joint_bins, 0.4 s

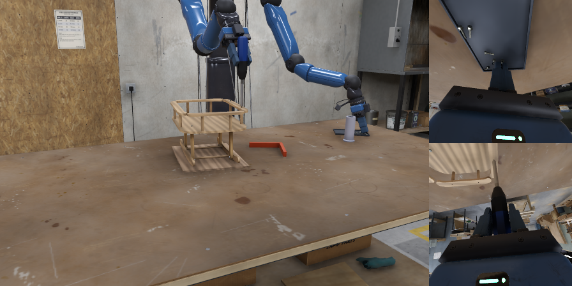R joints -2 45 75 4 -81 -6, 792 -170 349, 61 10 -78, -16 99 1, 36. L joints 30 22 61 -5 -63 16, 552 508 19, 25 24 -94, -70 72 0, 2. Torso joints 724. Base. Camera 1982 -561 406, -94 23 -26, 24 97 0

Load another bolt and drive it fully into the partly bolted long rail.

128 127 128 128 129 128 1 126 123 161 132 99 129 1 128 128 128 128
